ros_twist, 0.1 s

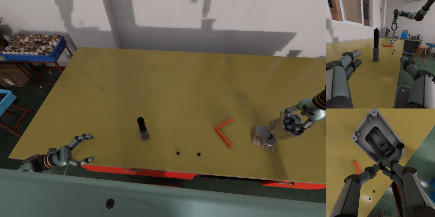R 463 -517 233, 0 0 -100, -87 -49 -1, 5, tips 0 -11 146, 12 11 146, -12 12 147. L 296 363 141, 42 -91 3, -91 -42 0, 89, tips 0 54 146, 12 -53 147, -12 -52 147. Base. Camera 122 7 799, 54 5 -84, 10 -100 0

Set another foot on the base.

right_twist: {linear: {x: 0.000, y: 0.000, z: 0.000}, angular: {x: 0.00, y: 0.00, z: 0.00}}
right_gripper: {position: 0.000}
right_thumb: {thumb_x: 0.000, thumb_y: 0.000, thumb_z: 0.000}
right_index: {index_x: 0.000, index_y: 0.000, index_z: 0.000}
right_middle: {middle_x: 0.000, middle_y: 0.000, middle_z: 0.000}
left_twist: {linear: {x: 0.000, y: 0.000, z: 0.000}, angular: {x: 0.00, y: 0.00, z: 0.00}}
left_gripper: {position: 0.090}
left_thumb: {thumb_x: 0.000, thumb_y: 0.000, thumb_z: 0.000}
left_index: {index_x: 0.000, index_y: 0.000, index_z: 0.000}
left_middle: {middle_x: 0.000, middle_y: 0.000, middle_z: 0.000}
cmd_vel: {linear: {x: 0.000, y: 0.000}, angular: {z: 0.00}}
